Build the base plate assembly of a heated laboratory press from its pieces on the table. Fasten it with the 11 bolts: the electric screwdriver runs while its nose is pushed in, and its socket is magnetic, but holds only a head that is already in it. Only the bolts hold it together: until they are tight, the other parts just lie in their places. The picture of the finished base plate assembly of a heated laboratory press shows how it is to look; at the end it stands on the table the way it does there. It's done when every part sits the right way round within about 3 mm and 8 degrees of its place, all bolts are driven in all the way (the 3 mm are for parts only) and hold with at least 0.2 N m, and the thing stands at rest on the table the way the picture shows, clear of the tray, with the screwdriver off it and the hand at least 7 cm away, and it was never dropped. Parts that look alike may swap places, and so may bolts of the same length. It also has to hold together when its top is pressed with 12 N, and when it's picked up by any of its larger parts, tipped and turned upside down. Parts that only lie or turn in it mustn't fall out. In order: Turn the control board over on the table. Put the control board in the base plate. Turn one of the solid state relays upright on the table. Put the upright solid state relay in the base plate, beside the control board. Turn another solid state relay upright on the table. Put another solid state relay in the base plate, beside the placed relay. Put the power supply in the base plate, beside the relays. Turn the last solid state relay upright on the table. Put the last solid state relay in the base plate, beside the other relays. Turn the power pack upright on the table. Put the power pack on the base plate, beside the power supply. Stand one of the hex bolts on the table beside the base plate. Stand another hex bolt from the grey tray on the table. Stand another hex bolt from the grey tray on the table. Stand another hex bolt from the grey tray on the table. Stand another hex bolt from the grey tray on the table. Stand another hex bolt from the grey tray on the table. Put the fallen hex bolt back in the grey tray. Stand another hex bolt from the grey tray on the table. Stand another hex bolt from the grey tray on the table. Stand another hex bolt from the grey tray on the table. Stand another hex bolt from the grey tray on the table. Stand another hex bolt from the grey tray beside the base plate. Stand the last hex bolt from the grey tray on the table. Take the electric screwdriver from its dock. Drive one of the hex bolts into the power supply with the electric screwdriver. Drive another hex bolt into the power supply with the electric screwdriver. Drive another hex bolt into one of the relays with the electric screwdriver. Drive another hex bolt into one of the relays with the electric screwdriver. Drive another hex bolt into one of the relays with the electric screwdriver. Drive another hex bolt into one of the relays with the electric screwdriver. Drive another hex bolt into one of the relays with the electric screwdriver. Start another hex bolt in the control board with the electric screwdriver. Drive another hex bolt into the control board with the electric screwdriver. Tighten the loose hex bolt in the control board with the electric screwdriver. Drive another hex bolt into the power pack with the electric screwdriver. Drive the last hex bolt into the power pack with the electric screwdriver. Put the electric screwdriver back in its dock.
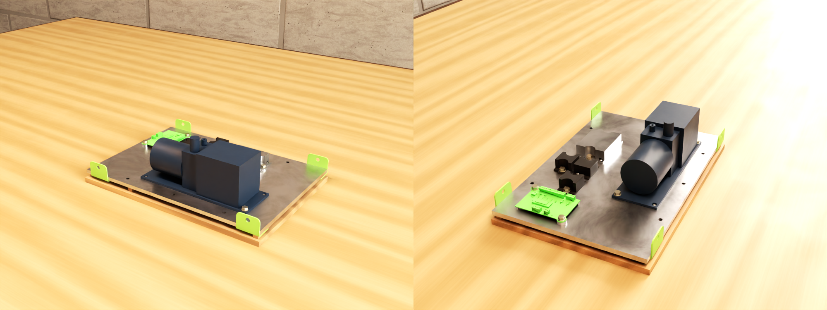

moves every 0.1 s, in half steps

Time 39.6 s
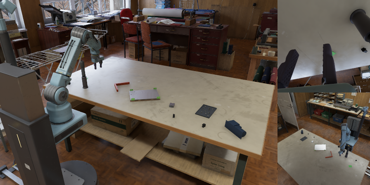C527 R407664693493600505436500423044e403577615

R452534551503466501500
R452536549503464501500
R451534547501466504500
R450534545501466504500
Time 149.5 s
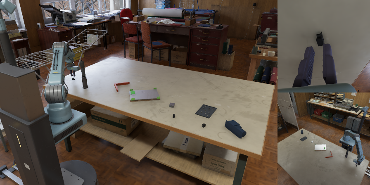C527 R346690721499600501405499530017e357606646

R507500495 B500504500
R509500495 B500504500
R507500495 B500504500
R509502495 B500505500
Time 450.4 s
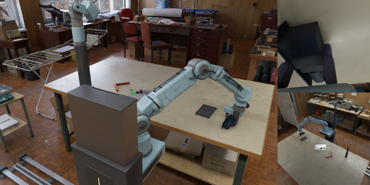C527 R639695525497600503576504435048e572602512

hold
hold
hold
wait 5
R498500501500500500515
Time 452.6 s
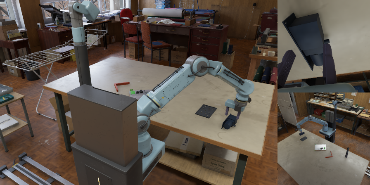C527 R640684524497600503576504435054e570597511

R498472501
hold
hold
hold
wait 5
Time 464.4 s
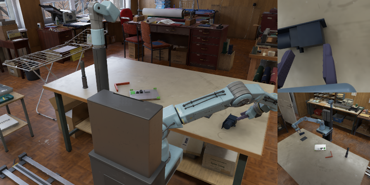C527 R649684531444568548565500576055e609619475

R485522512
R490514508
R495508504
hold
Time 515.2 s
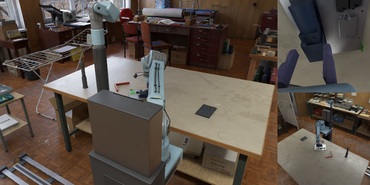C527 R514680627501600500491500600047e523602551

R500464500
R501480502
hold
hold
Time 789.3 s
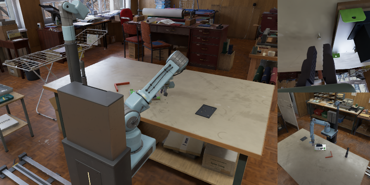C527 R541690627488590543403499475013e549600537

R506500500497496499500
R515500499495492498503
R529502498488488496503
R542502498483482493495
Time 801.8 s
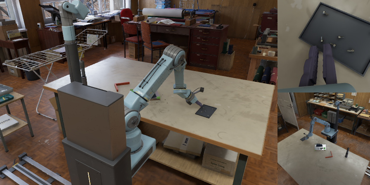C527 R602691575577564502503500400010e544590534

R508506499500502500500
R515512499500504500500
R521516499500506500500
R519516500
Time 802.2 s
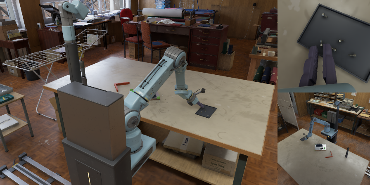C527 R606694575577564500501500400010e546593535

R515516501500504500500
R509514501
R505508502
R500502500
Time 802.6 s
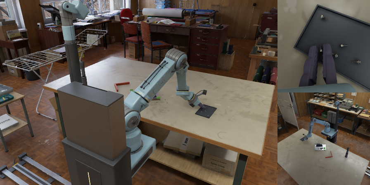C527 R608696576577564499499500400010e547596536

Re506502494
hold
R500502500
hold
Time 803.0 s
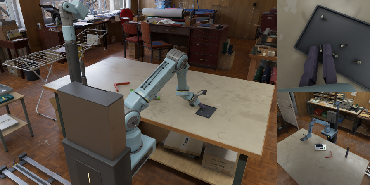C527 R608696576577564499499500400010e548596535

hold
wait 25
R500502500500500500495
R500502500500500500495
R499502498500500500492
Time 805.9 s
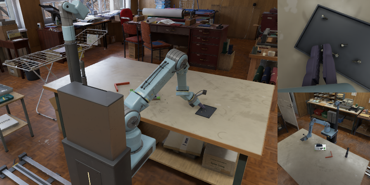C527 R608696576577564499499500400007e548596535

hold
hold
R500498500
R498494501501500502500
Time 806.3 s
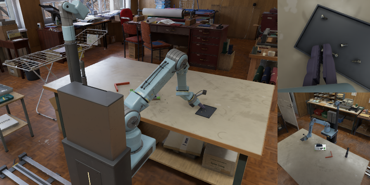C527 R608696576577564499499500400006e548596535

R489484504501496508500
R478478510501492515500
R463478515499490522500
R452486521499486528500
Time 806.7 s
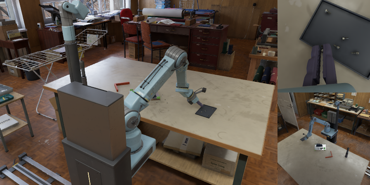C527 R603692578570572503504500400006e546591532

R447490523498484530500
R448496521497484533500
R445500524497484533500
R447500523496484531500
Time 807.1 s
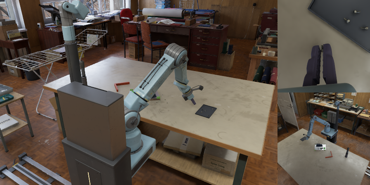C527 R591691583550586509516501401006e545587527

R446500521494484532500
R448500521494484532500
R446500521494484532500
R444502522492484532500
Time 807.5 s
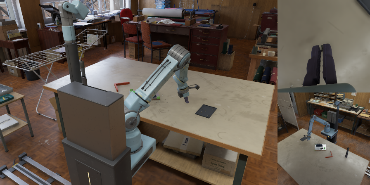C527 R581691587531595510527502404006e549588523

R445504520490484531500e533530490
R445502520490484531500
R447502517490484531500
R445504518487484530500
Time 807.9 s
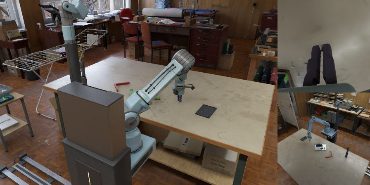C527 R567691592503600505540504408006e555595522

R447504519487484528500
R447504519487482528500
R445504518487482528500
R447506517485484529500
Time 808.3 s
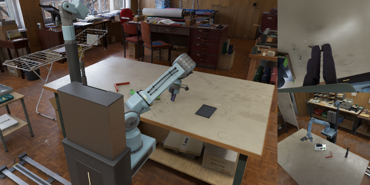C527 R555692596482598494551504414006e557602528

R448510516484484527500
R455514516485486524500
R464512513488488519500
R476510509491492512500
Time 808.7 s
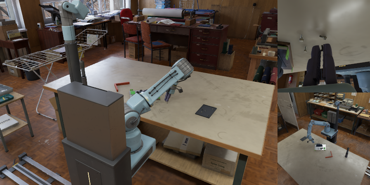C527 R545694599466592481559506419006e557610536

R488506502496496506500
R496504499
R500500500
hold
hold
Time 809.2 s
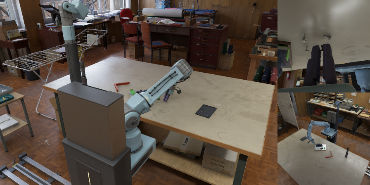C527 R543695600464591479560506420006e557612538

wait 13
R500502500
R500504500498500501500
R500506500497500503500
R501506502497500503500
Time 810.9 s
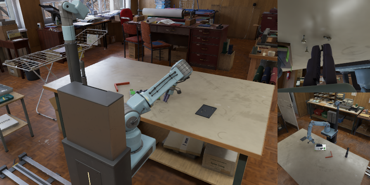C527 R543696600463590478560505420006e557613539

R501506502
R500506500
R500506500
R500506500
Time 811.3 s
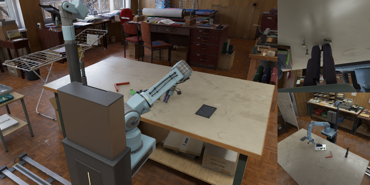C527 R543697600462590477560505420006e557614539

R500500500
hold
hold
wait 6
R500500500500500500508
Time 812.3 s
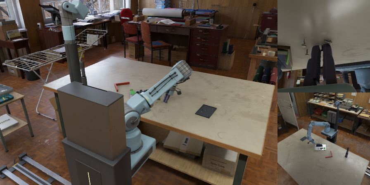C527 R543697600462590477560505420006e557614539

hold
hold
hold
R500500500500500500514
R500500500500500500503
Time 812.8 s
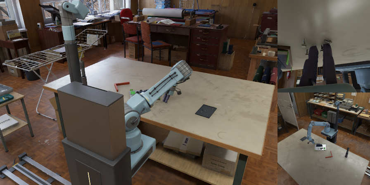C527 R543697600462590477560505420018e557614539

hold
hold
hold
hold
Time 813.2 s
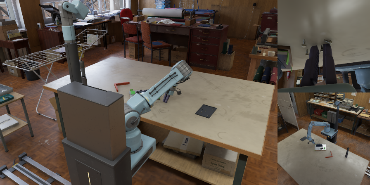C527 R543697600462590477560505420009e557614539

hold
hold
R500500500500500500504
hold
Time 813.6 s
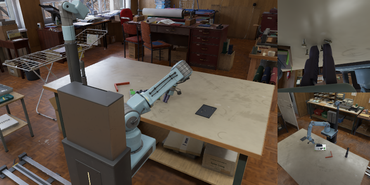C527 R543697600462590477560505420012e557614539

hold
R501498497
R501496497
R501486497
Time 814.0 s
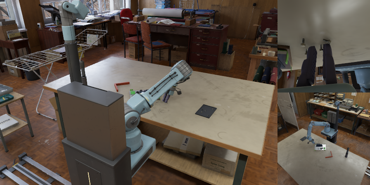C527 R544697600462590477560505420013e557614539

R501474497
R501470497
R500476500
R500488500
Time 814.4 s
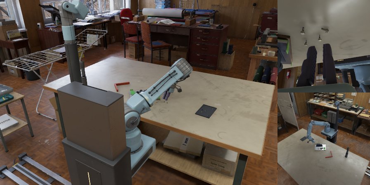C527 R544691599462590477560505420013e556610538

R500496500
hold
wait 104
R500498500500502500500
R500498500500506500500
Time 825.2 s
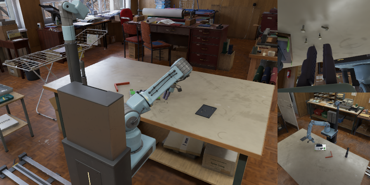C527 R544691599462590478560505420013e556610537

R501496502501510497500
R501496502502520495500
R501494502502528495500
R501496502504532492500
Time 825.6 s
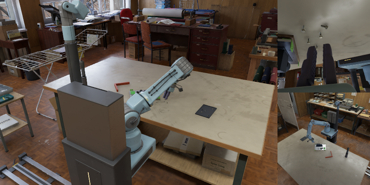C527 R544690600462591484548505412013e556608535

R503498501503534490500
R502498499502534493500
R503498501502534493500
R503498501501534491500
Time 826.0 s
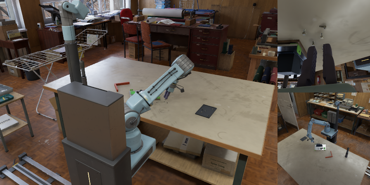C527 R544689600464593494527504404013e556603531

R502498499501536491500
R502500499501536491500
R503500501500534489500
R501500502499534490500
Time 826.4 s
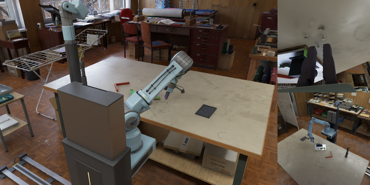C527 R545689600472596504497503400013e553597529

R502498499497534492503
R504500499497534492500
R502500499497534491495
R502500499497534491500
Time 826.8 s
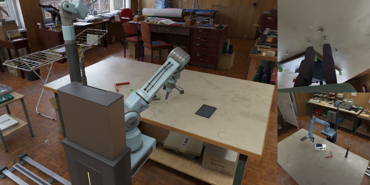C527 R545689600479598508471502404015e548592530

R502498499497534491500
R504500499497534492500e479484507
R502500499495534493500
R506500498494534494500
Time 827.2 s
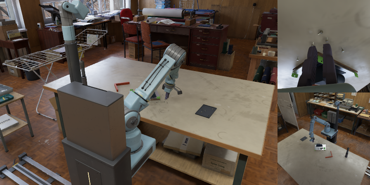C527 R546689600487599509447501415012e543588531

R502500499493534492500
R501502497493534492500
R501500497494534494500
R503500497494534496500
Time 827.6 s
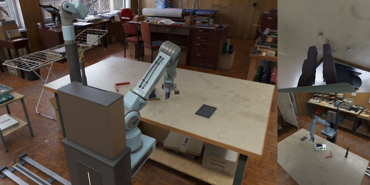C527 R546689599495600507427501431012e537585535

R501502497492534494500
R501502497492532494500
R501502497492530496500
R501502497495522498500
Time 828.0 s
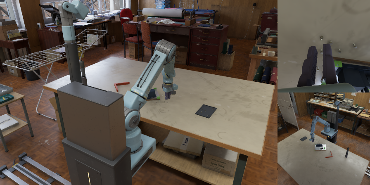C527 R547690598499600502412500452012e533584539

R499502498497514499500
hold
hold
hold
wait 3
